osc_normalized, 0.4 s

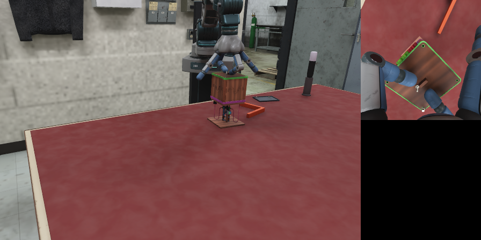R 673 225 947, -3 5 -100, 79 62 1, 25, tips 0 -22 127, 124 0 138, 0 22 127, -124 0 139. Base. Camera 1744 328 1169, -90 -25 -36, -27 96 2

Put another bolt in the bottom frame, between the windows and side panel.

[0.006, -0.008, 0.025, -0.055, -0.045, -0.002, 0.68, 0.000, 0.000, 0.000, 0.000, 0.000, 0.000, 0.000, 0.000, 0.000, 0.000, 0.000, 0.000, 0.000, 0.000, 0.000]
